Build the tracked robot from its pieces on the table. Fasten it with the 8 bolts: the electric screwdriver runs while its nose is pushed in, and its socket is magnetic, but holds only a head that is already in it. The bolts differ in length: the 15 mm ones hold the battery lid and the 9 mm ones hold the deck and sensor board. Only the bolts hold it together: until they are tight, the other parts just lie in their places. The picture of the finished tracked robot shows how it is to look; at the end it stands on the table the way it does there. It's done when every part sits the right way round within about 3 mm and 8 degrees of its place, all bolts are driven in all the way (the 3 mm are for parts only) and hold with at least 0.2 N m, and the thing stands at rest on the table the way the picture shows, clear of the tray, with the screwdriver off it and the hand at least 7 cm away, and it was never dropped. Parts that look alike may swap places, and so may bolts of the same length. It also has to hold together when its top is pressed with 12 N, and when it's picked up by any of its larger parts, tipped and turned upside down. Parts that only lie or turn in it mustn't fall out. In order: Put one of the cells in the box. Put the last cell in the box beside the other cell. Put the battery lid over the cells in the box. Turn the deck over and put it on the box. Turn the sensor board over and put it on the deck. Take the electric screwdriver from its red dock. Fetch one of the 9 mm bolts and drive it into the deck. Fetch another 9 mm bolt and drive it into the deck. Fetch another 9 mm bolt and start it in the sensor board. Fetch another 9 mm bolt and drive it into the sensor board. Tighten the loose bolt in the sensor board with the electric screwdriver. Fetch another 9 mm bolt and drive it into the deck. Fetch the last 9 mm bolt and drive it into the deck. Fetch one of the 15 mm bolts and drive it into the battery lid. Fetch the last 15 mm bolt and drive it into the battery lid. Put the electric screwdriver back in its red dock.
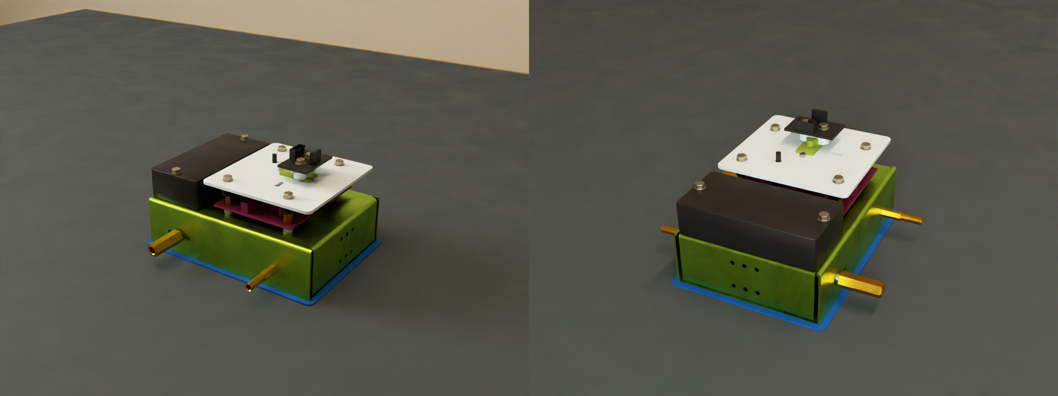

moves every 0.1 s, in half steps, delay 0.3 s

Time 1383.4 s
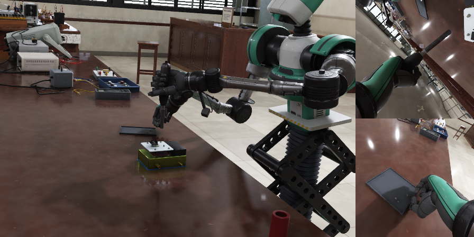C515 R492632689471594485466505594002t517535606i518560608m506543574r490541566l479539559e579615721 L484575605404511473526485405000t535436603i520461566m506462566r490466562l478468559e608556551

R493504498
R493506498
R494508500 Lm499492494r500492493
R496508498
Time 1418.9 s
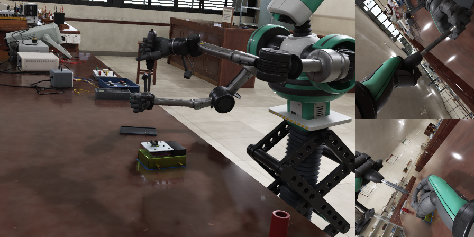C515 R485594654554476419417499445000t517541606i519551607m507544564r490543557l478541552e561606725 L469553649404511473526485405000t535436603i520461566m506462566r490466562l478468559e579545579

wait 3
Lr499492492l500491488
hold
hold
R495504507t500502499i500499500m500500501r500499501 L500486500
R488510519t500501500i500501500m500501504r500499502l500500502 L503472500r498492493
R483518532503504497500t500494501i499507501m500498506r500499505l500499504 L512476486
R480522537507508496500t500491501i499510501m499499508r500499504 L521494467
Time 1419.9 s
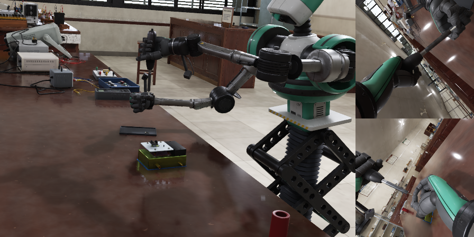C515 R485594654554476419417499445000t517541606i519551607m507544564r490543557l478541552e561605725 L469553649404511473526485405000t535436603i520461566m506462566r491466562l478468559e579545579

R489522532512514492500t500491500 L532518443
R499516523519520488500t500498500i500501500m500501503r500500502l500500502 L542534428
R508514517523526487500i500499500m500500502r500500502 L547544421e558524433
R509510513523526487500m500500501r500500502l500500502 L548546423
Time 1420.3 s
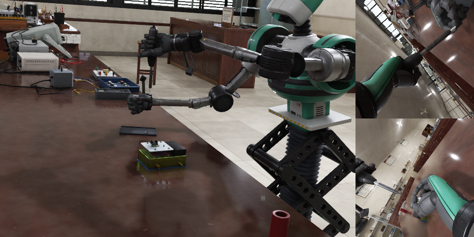C515 R481597660551477417415502447000t517537606i519558608m507543570r490541561l478540556e560605727 L471550646404511473526485405000t535436603i520461566m506462566r490466562l478468559e581543575

R511510512522526485500r500500502 L547546424
R510512510522526485500r500499502l501499502 L545546422r499492493
R510512510522526485500r500499502 L541546424
R510510510522526485500 L541544429
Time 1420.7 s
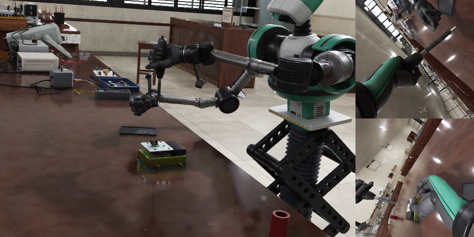C515 R481601663534487407408517464002t517534607i518560608m506543574r490541564l478540558e569608736 L481559630404510473526485405000t535436603i520461566m506462566r490466562l478468559e592549562

R511510512523526487500e516478564 L533542447
R509510513523526487500 L523538465m499492493
R510512510522524485500 L513538485
R508510509522524485500 L509536495r500492493
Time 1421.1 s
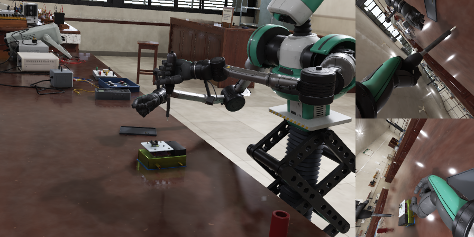C515 R482604665515500401406532486002t517535606i518560608m506543574r490540566l479539559e576607748 L490569615404510473526485405000t535436603i520461566m506462566r490466562l478468559e607554552

R507510510523526484500 L507536499
R507510510523528484500 L504532496
R505510509522528485500 L503520497
R505510509523526487500
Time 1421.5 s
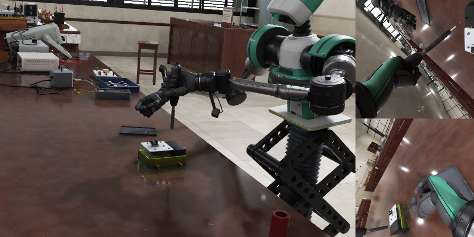C515 R483608667496519402410543512002t517535606i518560608m506543574r490540566l479539560e579603757 L493578610404511473526485405000t535436603i520461566m505462566r491466562l478468559e612561550

R507510507525526485500 L501500501
R508510509523526484500 Lm500492494
R507512507522526485500
R505512506525526485500 Lr499492492
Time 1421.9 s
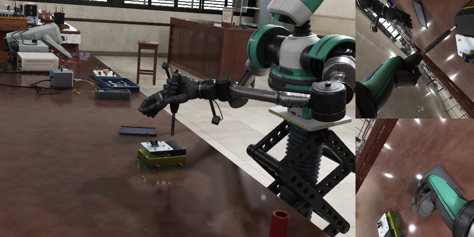C515 R484611669481534408419547534002t517535606i518560608m506543574r490540566l479539560e580606754 L494582609404511473526485405000t535436603i520461566m505462566r491466562l478468559e613563550

R505512506525526485500
R505512506523526484500
R505512506523526484500
R505512506523524484500
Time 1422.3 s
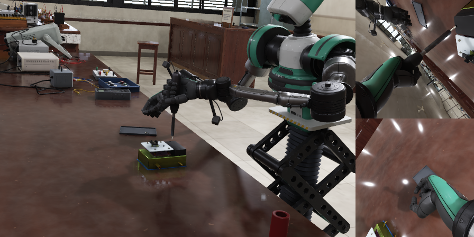C515 R485614672469551420433548556002t517535606i518560608m506543574r490540566l479539560e578608748 L494582609404511473526485405000t535436603i520461566m505462566r491466562l478468559e613564550

R507512505523524484500
R505512506525526485500 Lr498492493
R505514506525526485500e465492462
R504514504523526484500
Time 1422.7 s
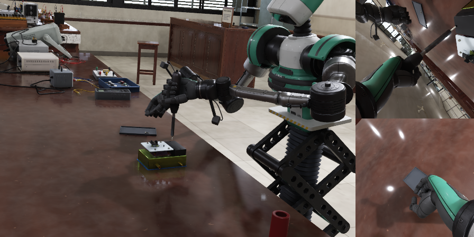C515 R485617674461567436450543575002t517535606i518560608m506543574r490540566l479539560e572609741 L494582609404511473526485405000t535436603i520461566m505462566r491466562l478468559e613564550

R504512504523526484500
R503510503522524485500 Ll501490488
R495500494516520494500e509512415
R496500496513516496500e563534359 Lr499492493
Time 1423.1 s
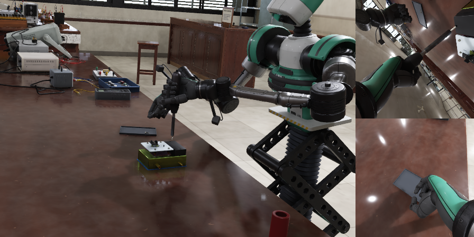C515 R486620676459581457471533590002t517535606i518560608m506543574r490540566l479539560e565607732 L494582609404511473526485405000t535436603i520461566m505462566r490466562l478468559e613564550

R510514507515514489500e570528367
R514518512516514488500 Ll500491488
R505518509516516491500
R500524506516518491500e494490470
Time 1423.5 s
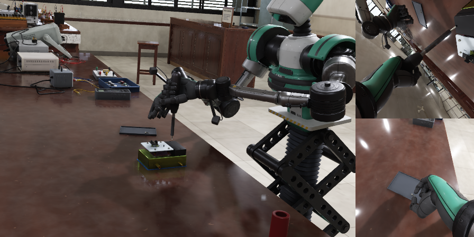C515 R485621676460587473487523596002t517535606i518560608m506543574r490540566l479539560e568610714 L494582610404511473526485405000t535436603i520461566m505462566r490466562l478468559e613564550

R500532503514516492500
R503534500e499498496 Ll499491488
R501526501 Lr500492492
R500514503
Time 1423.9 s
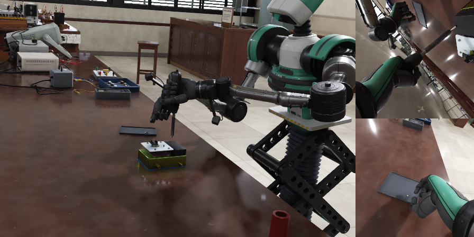C515 R487626679465593488500513599002t517535606i518560608m506543574r490540566l479539560e571610702 L494582610404511473526485405000t535436603i520461566m505462566r490466562l478468559e613564550

hold
hold
hold
hold
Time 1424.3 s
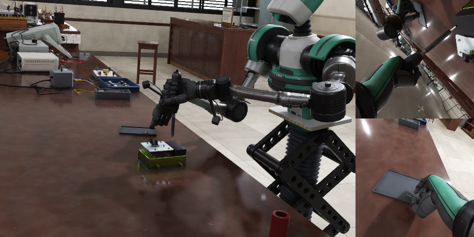C515 R487632679466594492503509600002t517535606i518560608m506543574r490540566l479539560e571609702 L494582609404511473526485405000t535436603i520461566m505462566r491466562l478468559e613564550

Lm500493493r499492493
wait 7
Lm500492494r498492493
hold
hold
hold
hold
Ll500490488
Lr499492493
hold
